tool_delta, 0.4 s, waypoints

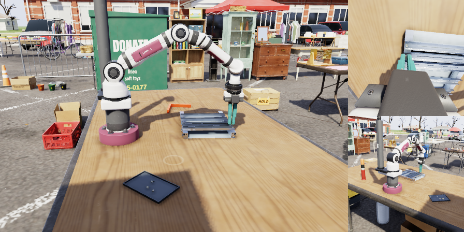R 260 404 1114, -1 100 0, -100 -1 -3, 6. Camera 455, 0 32 95, 100 0 0

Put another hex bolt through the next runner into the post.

R501499503500500500494
